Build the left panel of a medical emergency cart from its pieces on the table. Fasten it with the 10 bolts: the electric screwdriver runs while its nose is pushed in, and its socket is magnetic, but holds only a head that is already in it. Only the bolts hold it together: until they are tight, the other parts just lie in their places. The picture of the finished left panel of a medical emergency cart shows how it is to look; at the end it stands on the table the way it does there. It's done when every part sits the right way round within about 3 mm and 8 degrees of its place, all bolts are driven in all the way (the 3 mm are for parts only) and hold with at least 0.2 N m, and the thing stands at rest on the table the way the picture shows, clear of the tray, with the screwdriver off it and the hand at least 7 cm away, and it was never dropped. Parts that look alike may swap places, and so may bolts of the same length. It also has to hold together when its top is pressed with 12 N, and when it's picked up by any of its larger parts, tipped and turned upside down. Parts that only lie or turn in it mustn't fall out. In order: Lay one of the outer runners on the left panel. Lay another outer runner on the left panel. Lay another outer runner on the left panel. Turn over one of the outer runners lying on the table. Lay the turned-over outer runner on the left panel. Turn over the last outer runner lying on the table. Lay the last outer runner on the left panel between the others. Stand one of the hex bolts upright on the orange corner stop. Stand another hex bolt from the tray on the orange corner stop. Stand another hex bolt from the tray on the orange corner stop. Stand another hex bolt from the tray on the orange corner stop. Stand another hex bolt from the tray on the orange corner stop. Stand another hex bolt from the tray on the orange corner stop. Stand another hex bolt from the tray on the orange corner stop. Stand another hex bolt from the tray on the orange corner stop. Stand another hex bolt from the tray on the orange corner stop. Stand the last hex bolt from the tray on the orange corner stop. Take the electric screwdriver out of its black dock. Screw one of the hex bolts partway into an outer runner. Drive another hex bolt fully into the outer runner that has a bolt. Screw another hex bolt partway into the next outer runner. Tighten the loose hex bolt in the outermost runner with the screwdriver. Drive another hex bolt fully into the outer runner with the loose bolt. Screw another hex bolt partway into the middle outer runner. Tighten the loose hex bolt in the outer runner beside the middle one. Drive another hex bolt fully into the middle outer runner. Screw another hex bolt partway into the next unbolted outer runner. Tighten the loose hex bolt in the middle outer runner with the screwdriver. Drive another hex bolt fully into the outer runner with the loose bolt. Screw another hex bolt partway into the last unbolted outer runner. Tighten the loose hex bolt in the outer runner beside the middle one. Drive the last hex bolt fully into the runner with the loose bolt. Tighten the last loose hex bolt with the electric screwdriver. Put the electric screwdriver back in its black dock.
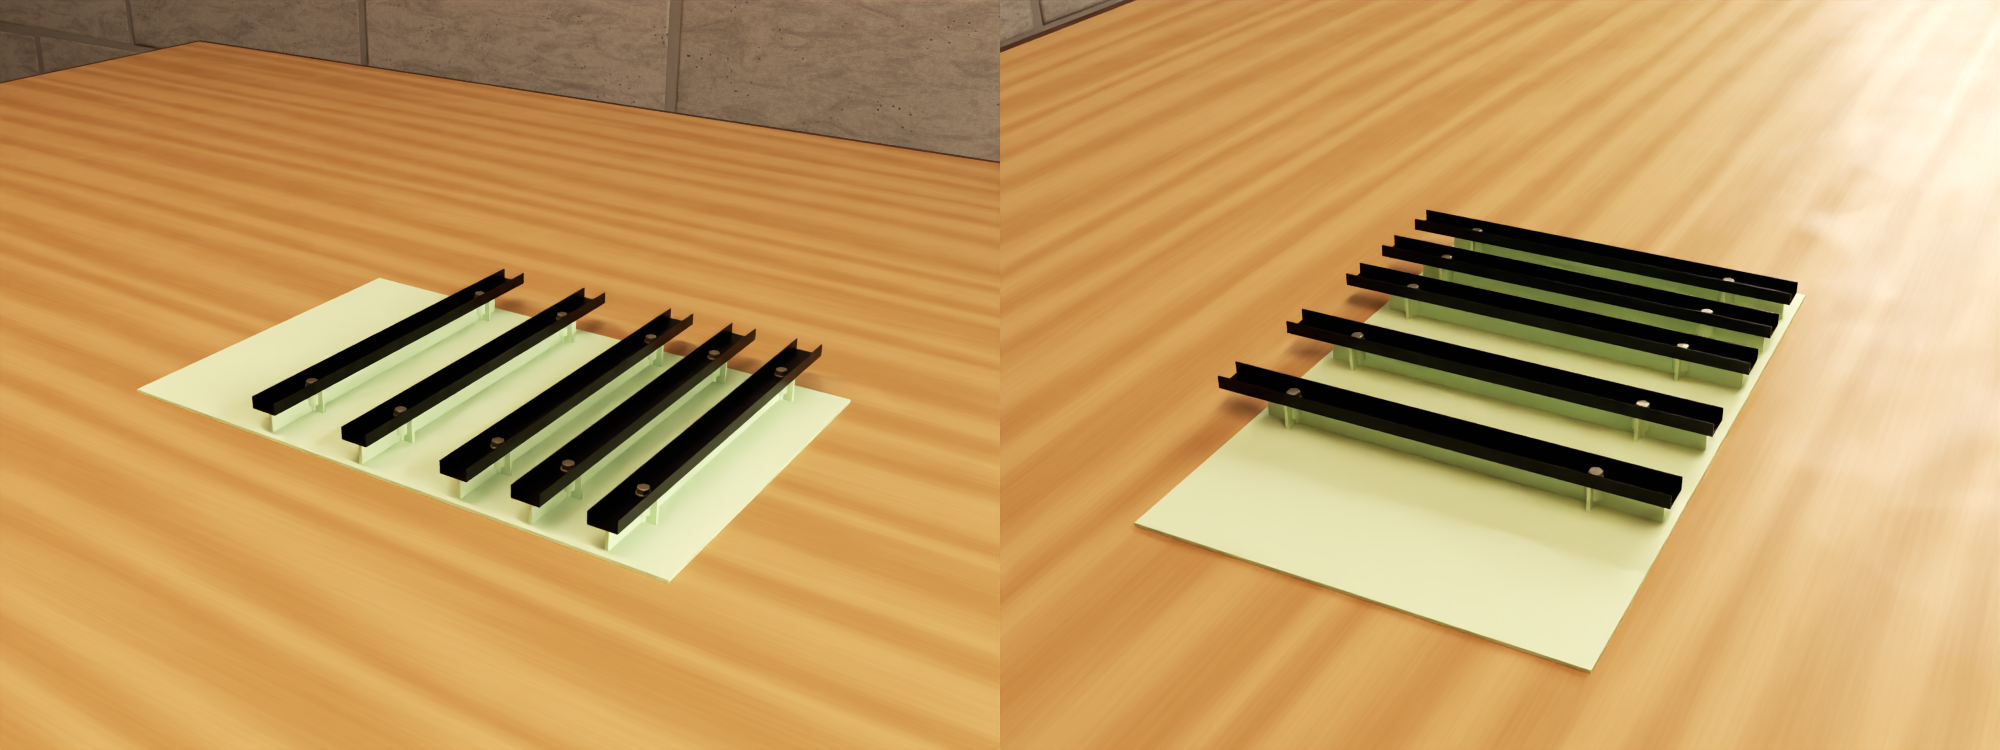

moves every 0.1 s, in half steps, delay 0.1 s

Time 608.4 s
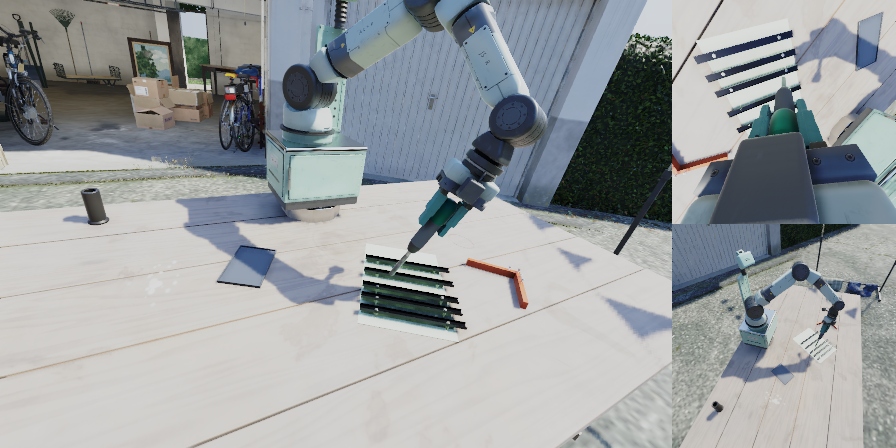C528 R557563379465594504409465522034e545461436

R577470516492518485500
R582476519494518486500
R581482521496516487500
R583488521496514487500
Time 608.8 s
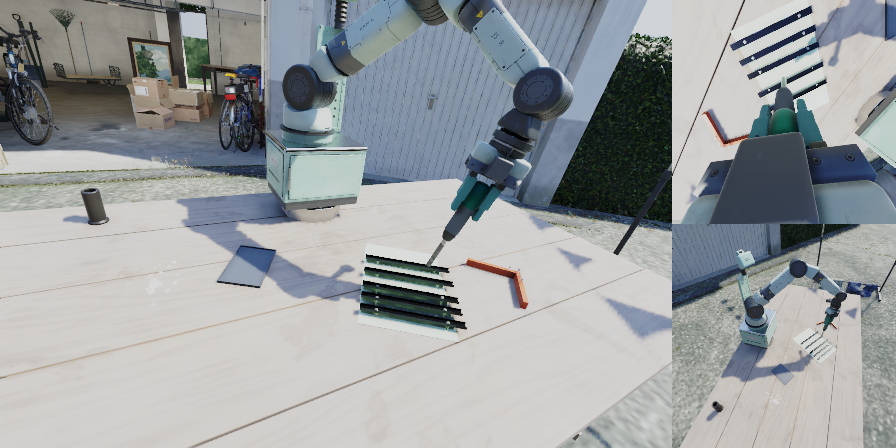C528 R574557383477597503410477537034e547461440

R587490523495514488500
R584492524495516488500
R583496526496516487500
R585498527497514487500
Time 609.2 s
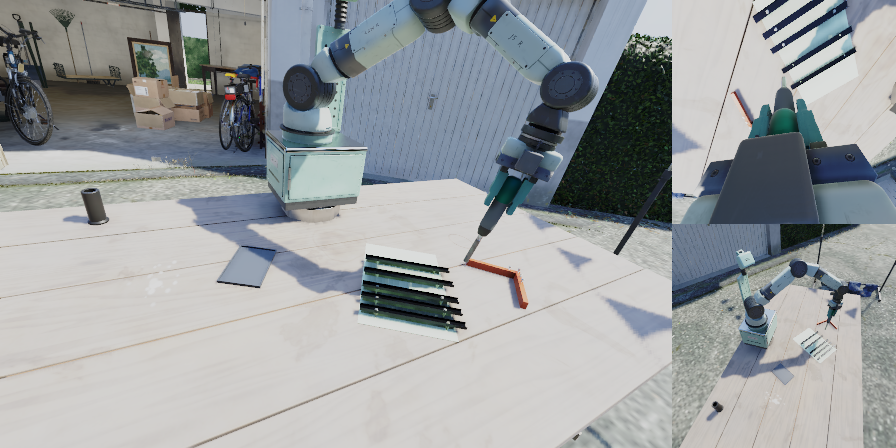C528 R593555388486599501413487548034e552465443

R581500525497514487500
R575506524497514487500
R563510521497514487500
R549512518498512490500
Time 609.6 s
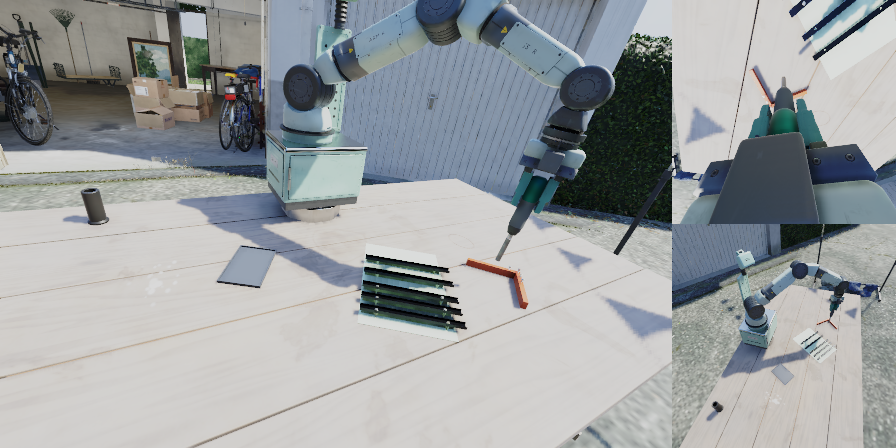C528 R611556393495600500418496558034e556470445

R534514513499506493500
R523516507
R513516502
R504514500
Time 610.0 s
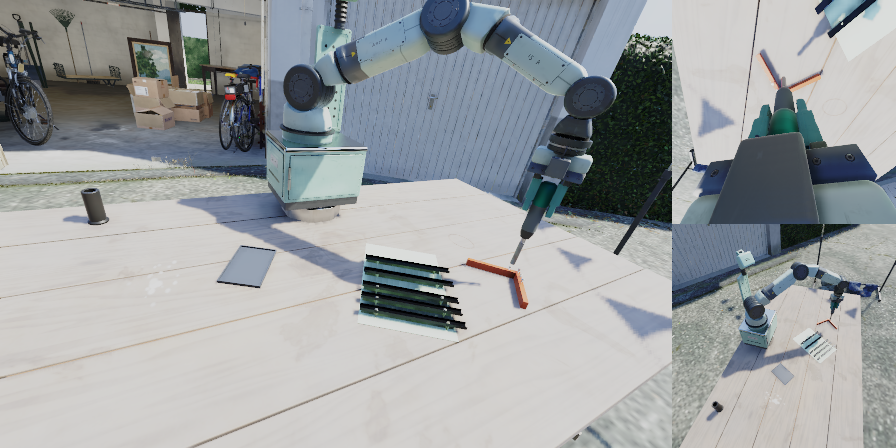C528 R617559396500600500421500561034e558473445

R501508498
R498504499
hold
R500500500
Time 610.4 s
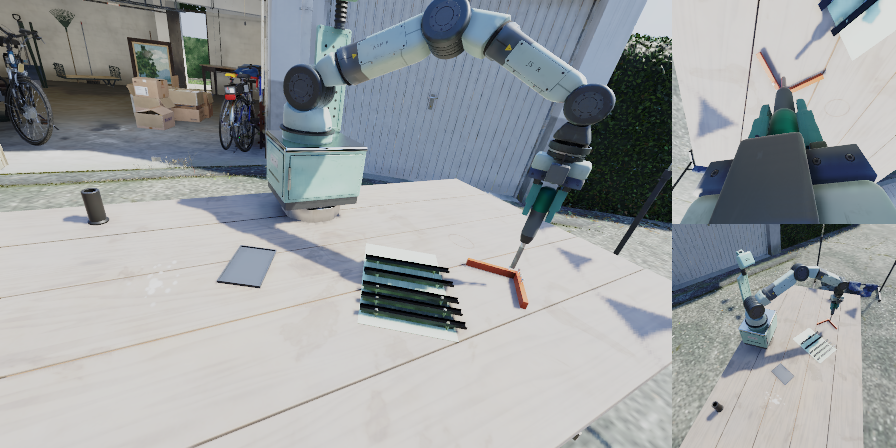C528 R618562396500600500421500561034e559475445

hold
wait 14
R503498499
R509504500
R521516502501498503500e509530487
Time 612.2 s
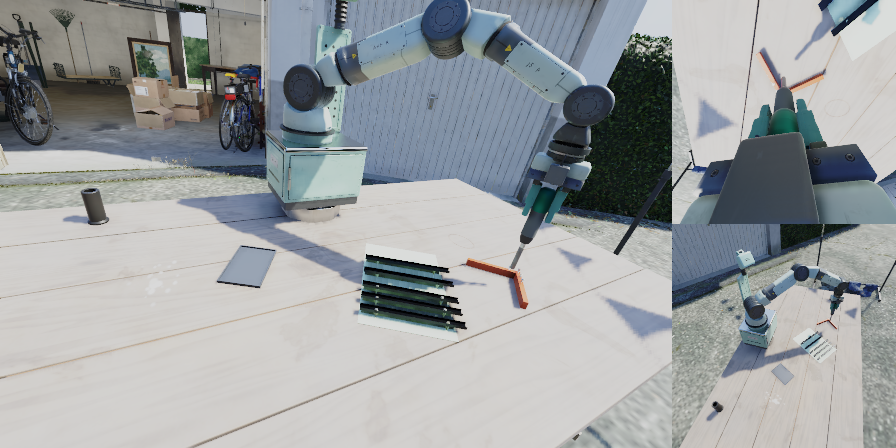C528 R618562396500600500421500561034e559475445

R535522502e510546471
R538522496e506550465
R531516491501502498500
R521510493e502530479
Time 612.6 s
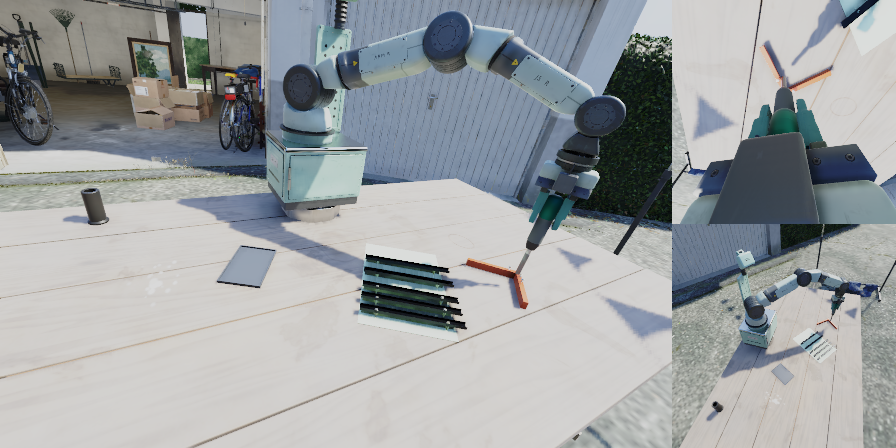C528 R625567395498600500420499560034e561486438

R511504496
hold
hold
hold
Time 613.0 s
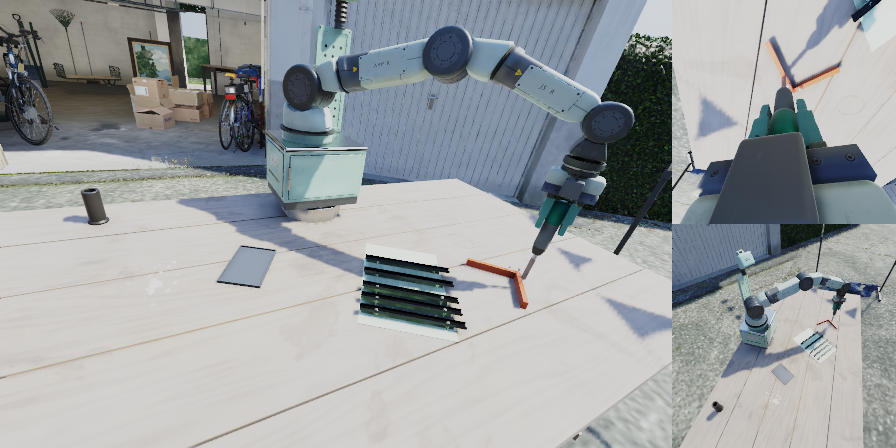C528 R627568394499600500421499561034e561489437

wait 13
R498498499499500497500
R497498501
hold
hold
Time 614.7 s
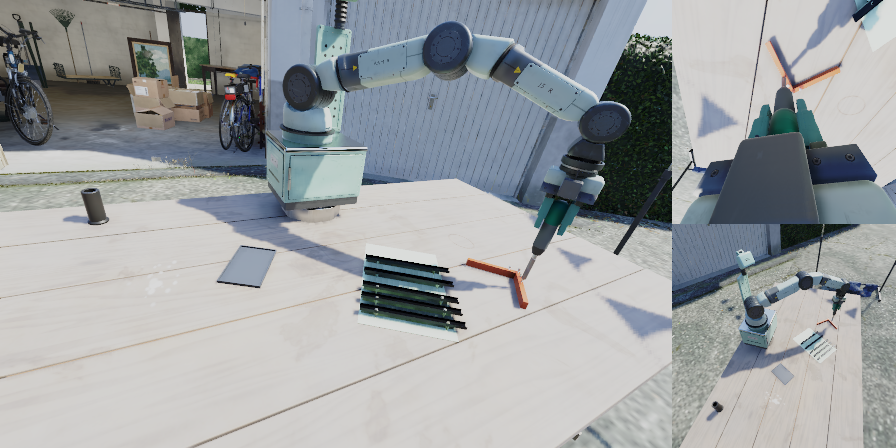C528 R627568395500600500421500561034e561487437

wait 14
R500502500
R500506500
R500506500
hold
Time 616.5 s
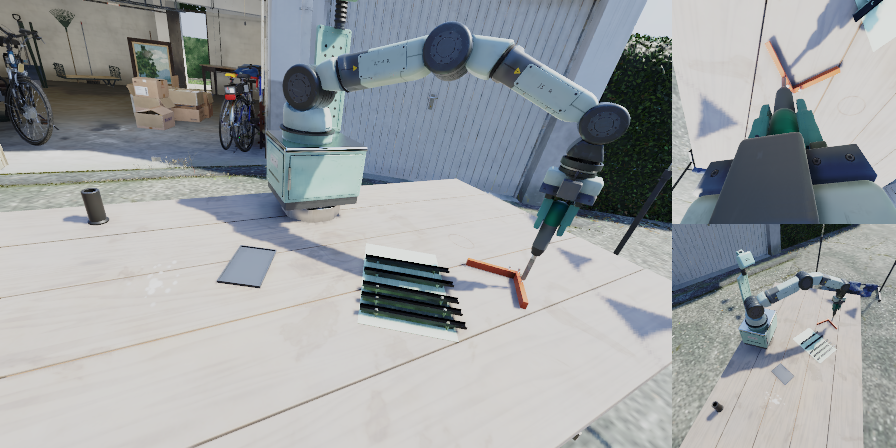C528 R627569395500600500421500561034e561487437

hold
hold
hold
hold
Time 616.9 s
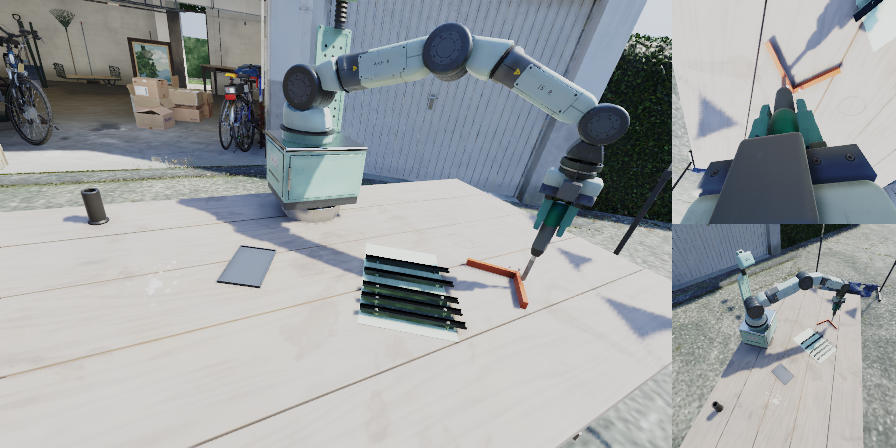C528 R627569395500600500421500561034e561487437

hold
hold
hold
hold
hold
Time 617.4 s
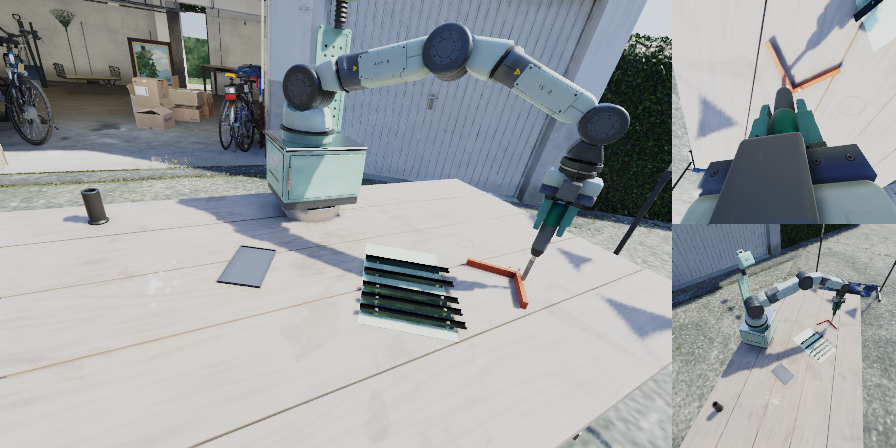C528 R627569395500600500421500561034e561487437

hold
hold
hold
R500490500500498500500
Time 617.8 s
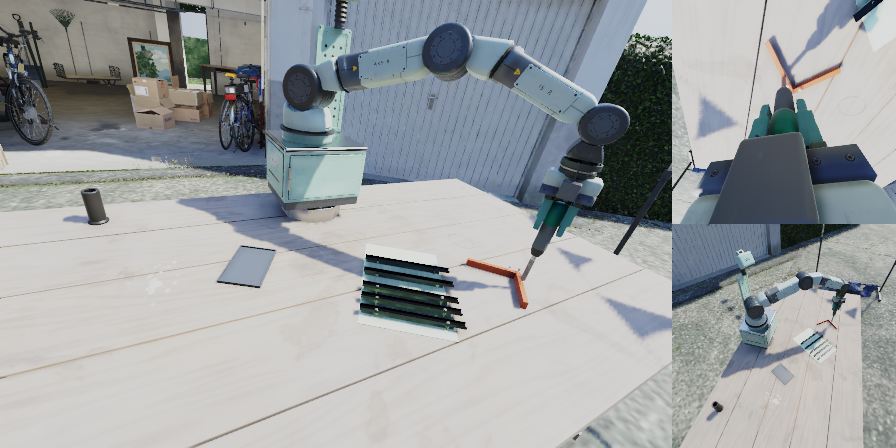C528 R627569395500600500421500561034e561487437

R497470501500496500500
R479456496500488500500
R442460491500474500500
R413470486500468500500
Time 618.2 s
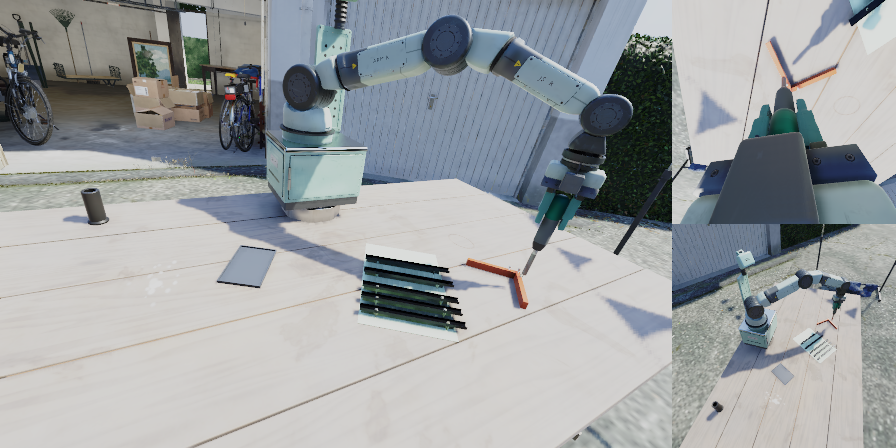C528 R623563394500600500416500554034e557477437

R401480488500468500500
R392490488500472500500
R390500492500474500500
R393506491501476503500
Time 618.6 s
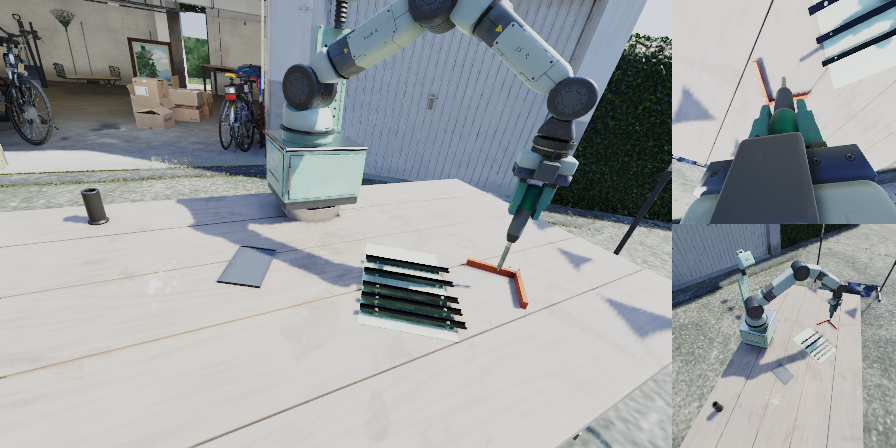C528 R604560392501600499407501536034e547463437

R397508491501478503500
R403508489499480502500
R419512493500484500500
R444516496502490501500
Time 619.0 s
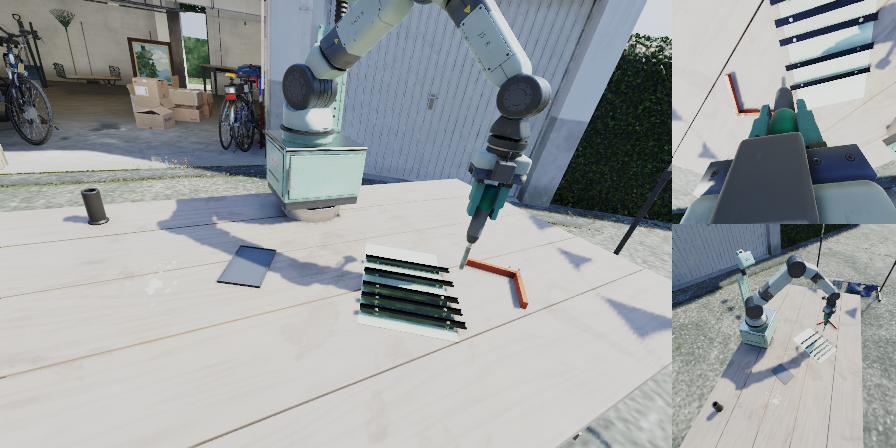C528 R581562390500600499402500519034e535452435

R468522497
R484522496
R494518499500500500500
R501510498
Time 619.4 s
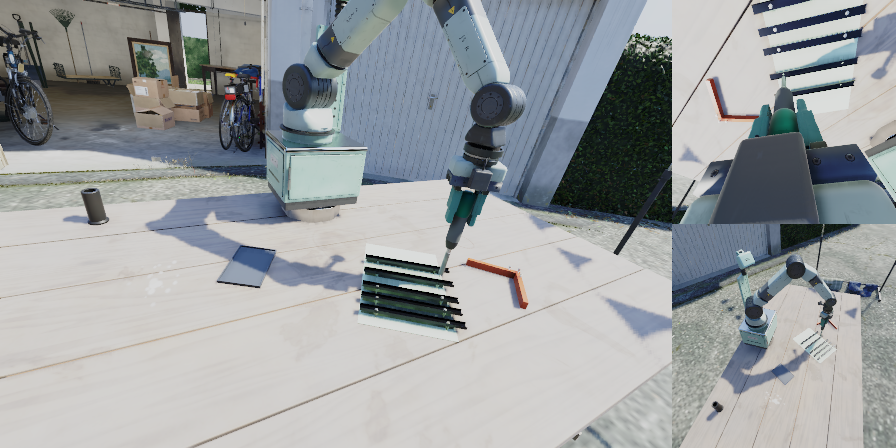C528 R572567389500600500401500515034e532452433

R500506500
R500502500
hold
hold
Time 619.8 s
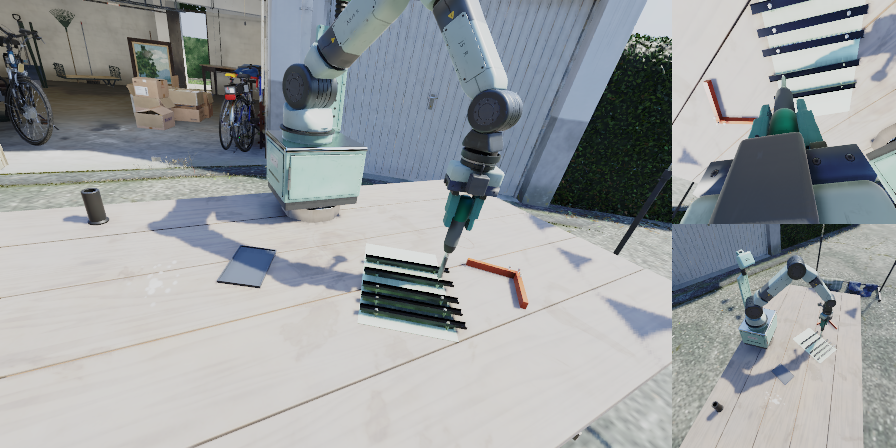C528 R572569389500600500401500515034e533453432

hold
hold
hold
hold
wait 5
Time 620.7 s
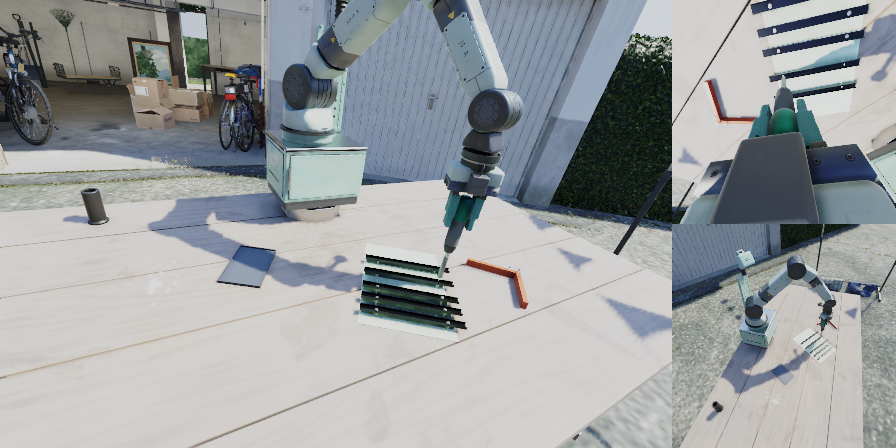C528 R572568389500600500401500515034e533453432

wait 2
R500502500
R500508500
R500514500498500499500
R500510500
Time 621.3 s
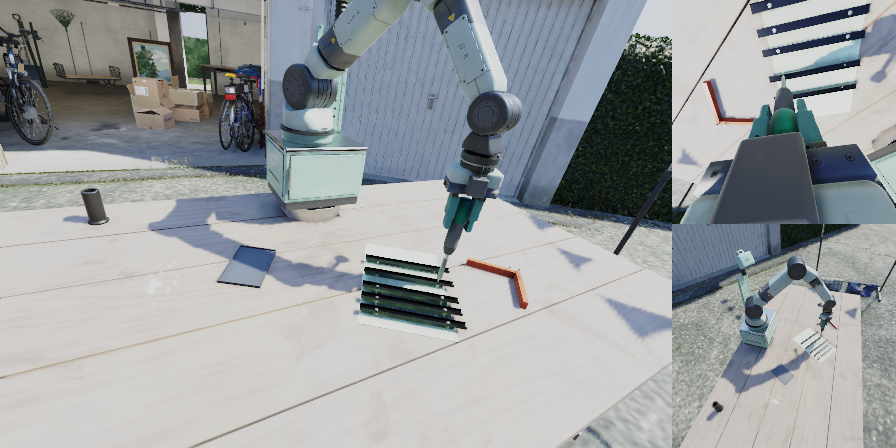C528 R572570389500600499401501515034e533453432

hold
hold
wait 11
R500500500
R500502500
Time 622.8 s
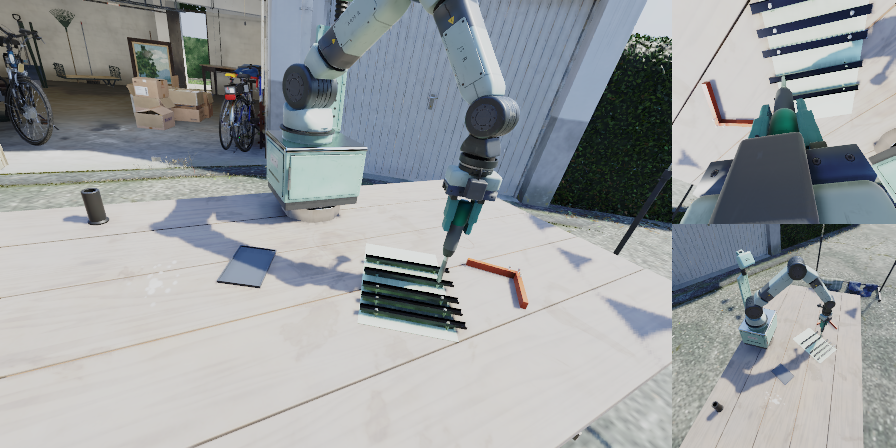C528 R572571389500600499401501515034e534454431

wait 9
R500500500
R500504500
R500508500
R500510500
hold
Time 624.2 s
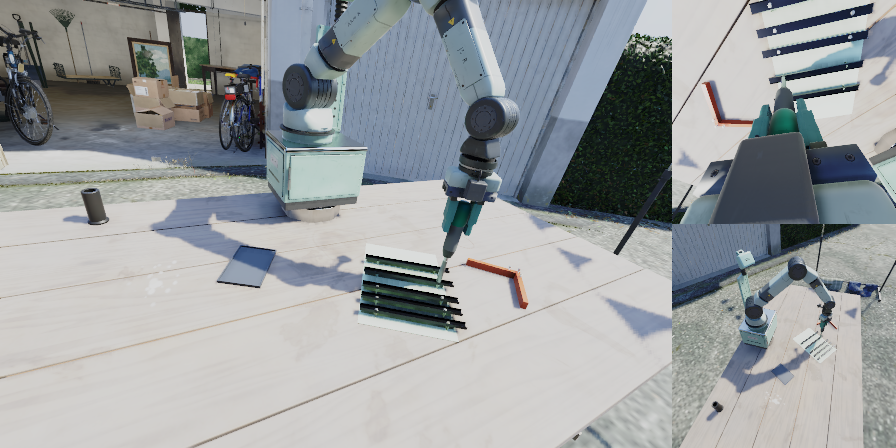C528 R572572389500600499401501515034e534454431

hold
hold
hold
hold
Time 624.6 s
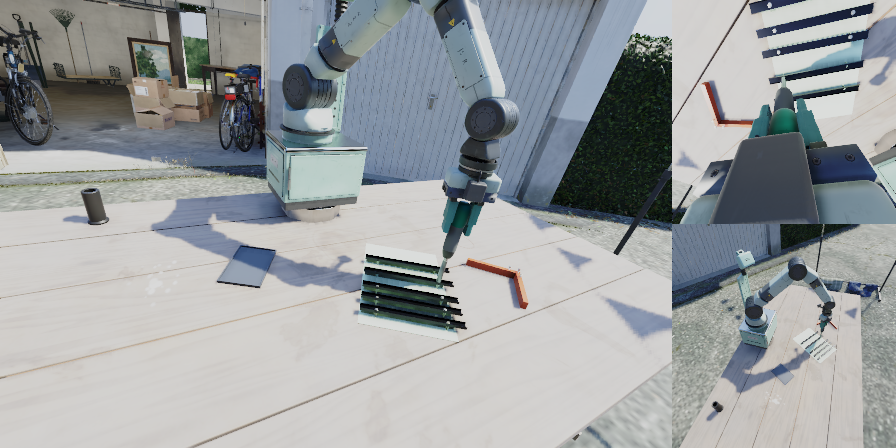C528 R572572389500600499401500515034e534454431

R500508500
hold
hold
R498506499
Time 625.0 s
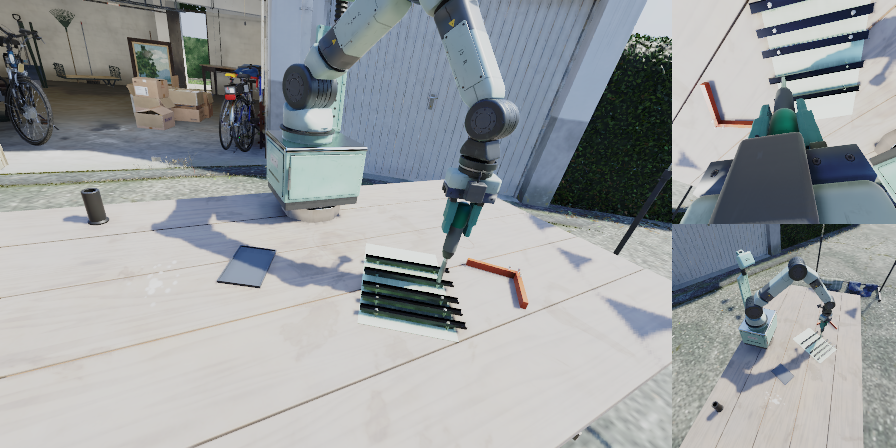C528 R572572389500600499401500515034e534454431

R498508499
R500508500
R500504500
R500502500
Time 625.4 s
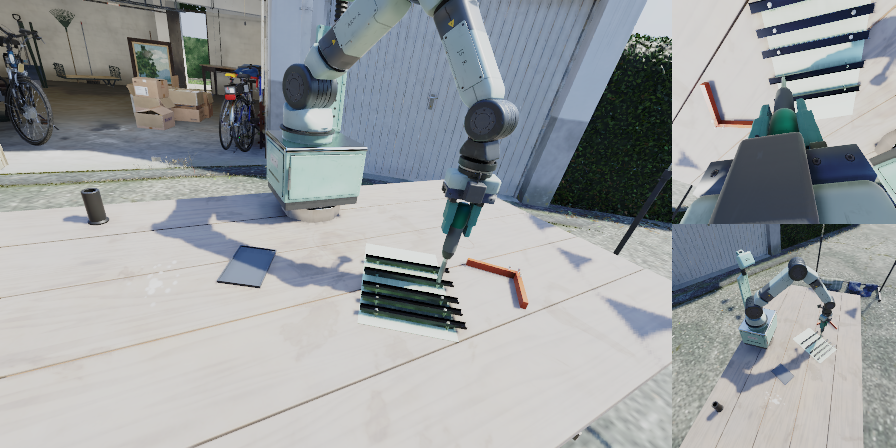C528 R572572389500600499401501515034e534455431

R500500500
R500500500
hold
R500502500
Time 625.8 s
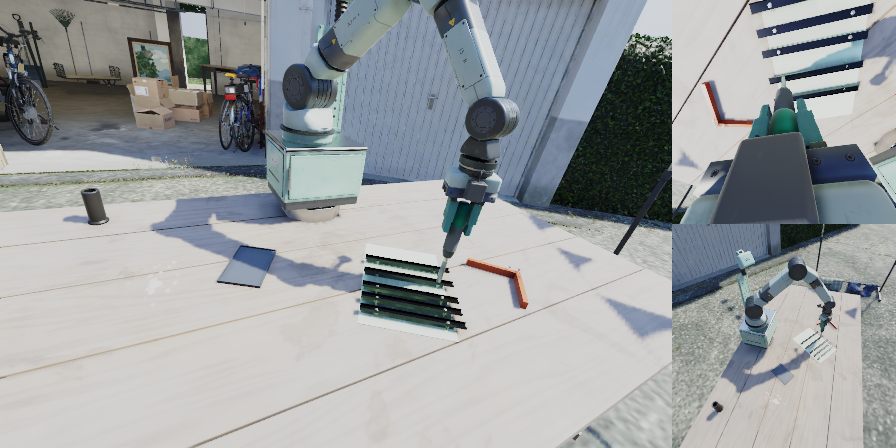C528 R572572389500600499401500515034e534454431

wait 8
R503502499499500502500
R510500498501500507500
R517500497501500512500
R521500497501500516500
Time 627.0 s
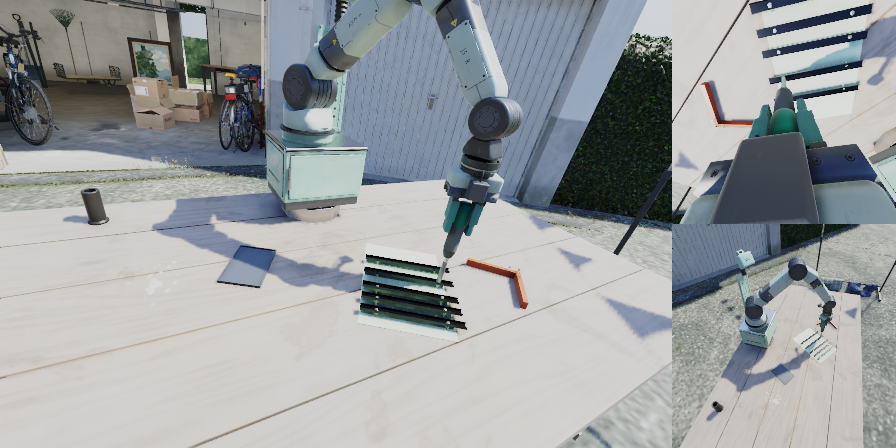C528 R573572389498600499401498515034e535455431

R527500496504500520500
R533502492504500522500
R535504493504500524500
R532504494502500523500
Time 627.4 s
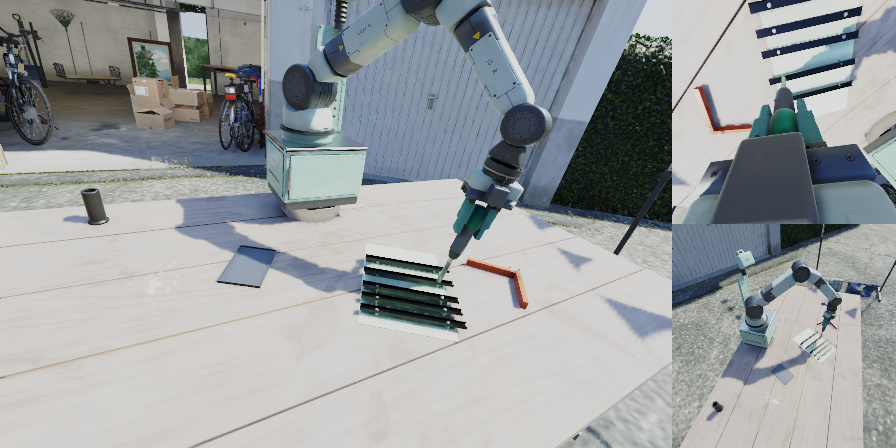C528 R580572388479598503403479514034e547467432

R530506495501500525500
R527508496502498523500
R521510497502498519500
R516510499499500515500
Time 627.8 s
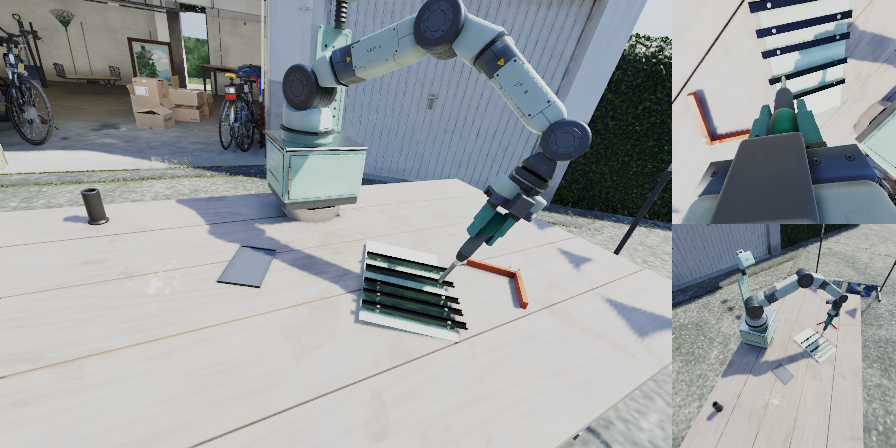C528 R586574387462592505409462513034e555482431

R512506499499500511500
R504502500
R502498501
R503494499500500500500
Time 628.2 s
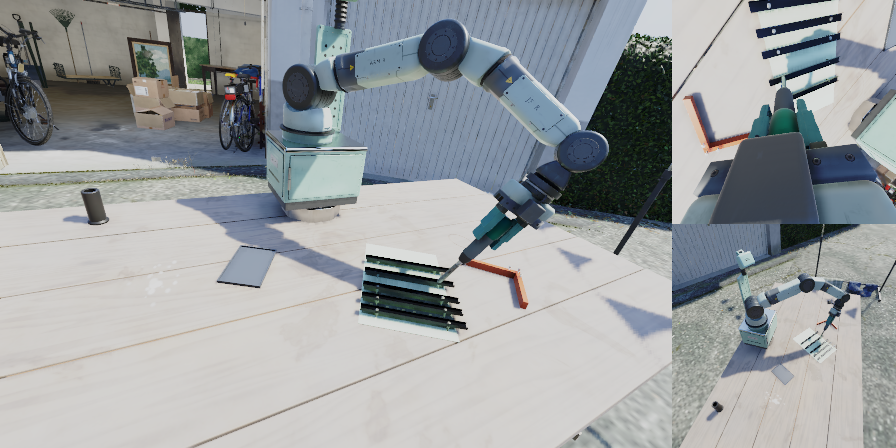C528 R588575387456590505411456513034e557487431

hold
R500496500
hold
hold
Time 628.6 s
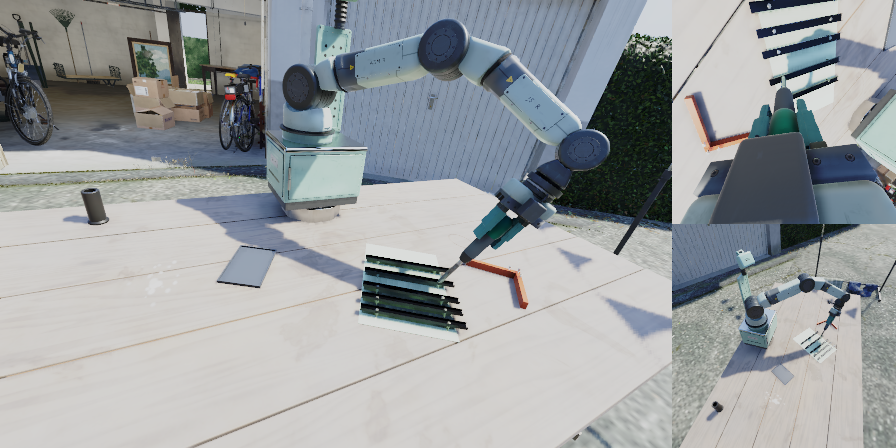C528 R588574387456590505411456513034e557487431

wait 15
R499488497501500498500
R497472496499500493500
R484462487496500480500
R462464479496500467500
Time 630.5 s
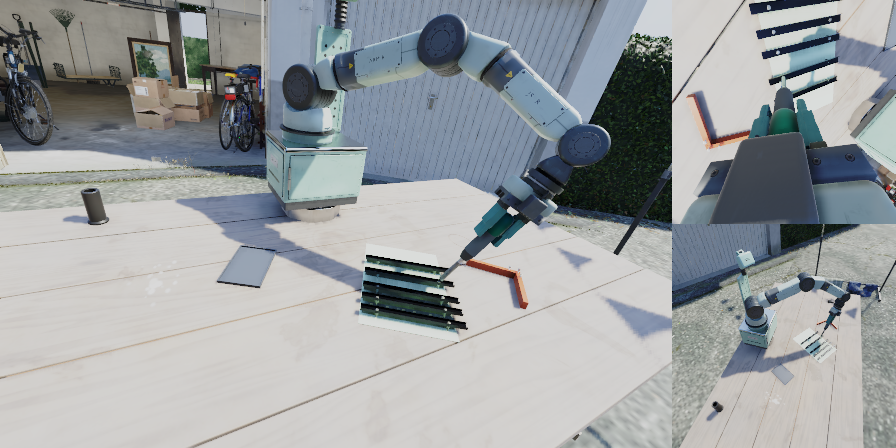C528 R588571386461592505409460514034e554479431

R445470470496500460500
R443480467496500460500
R449490468496500469500
R459496470497500474500
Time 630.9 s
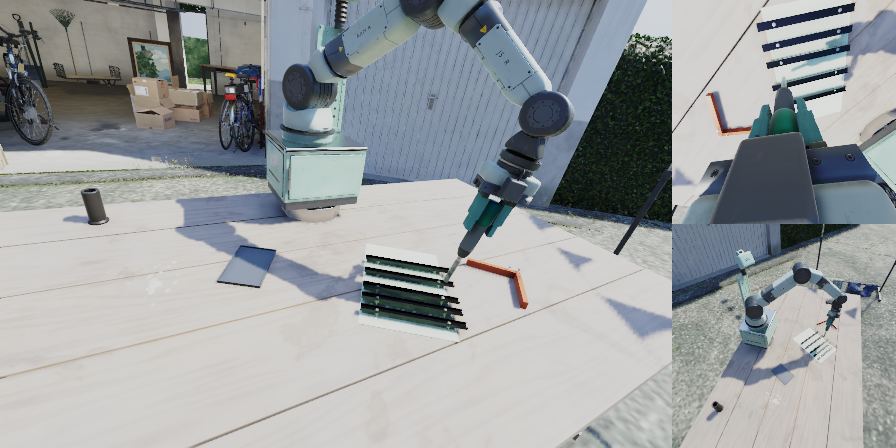C528 R576566379488599501402488515034e537459429

R472502479497500483500
R484510487497500492500
R495514493
R498512495501500498500
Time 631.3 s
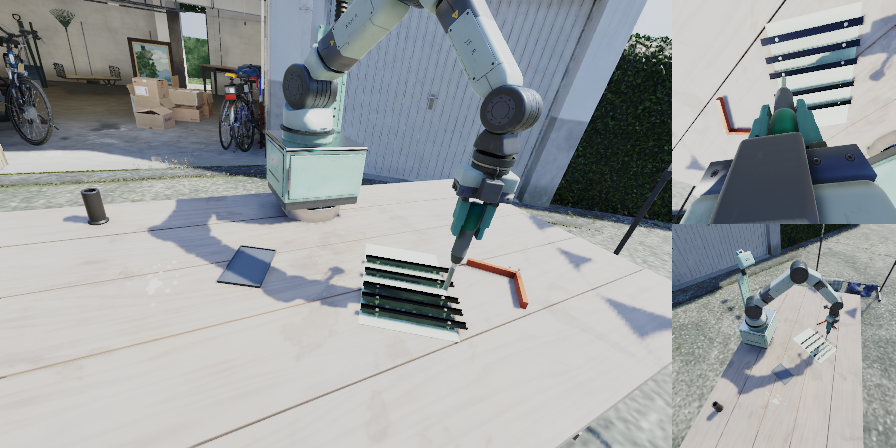C528 R571567376499600499401500515034e532457426

R499506497
R501502498
R502502501
R500500500
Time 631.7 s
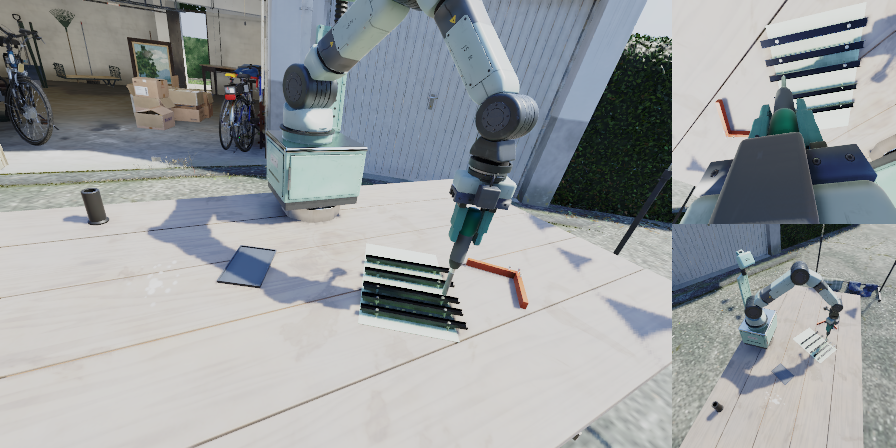C528 R571569375500600499401500515034e532458425

hold
hold
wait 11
R501502498501500503500
R503506499
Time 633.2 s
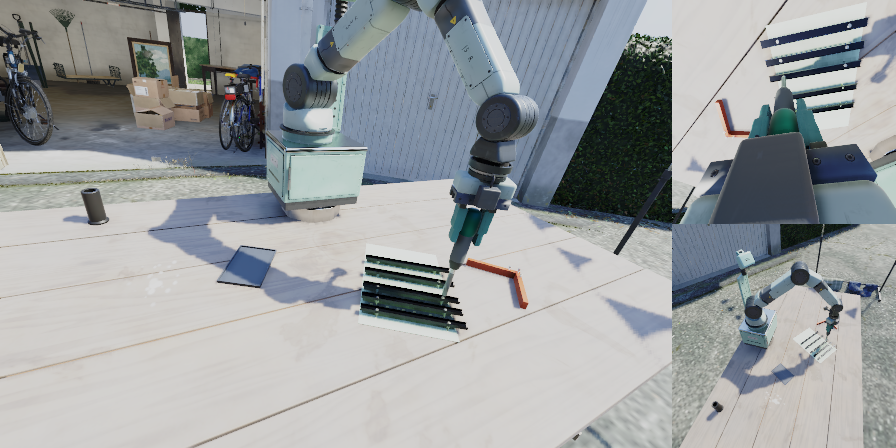C528 R571569375499600499401499515034e533459425

R502506501
hold
hold
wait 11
R500502500
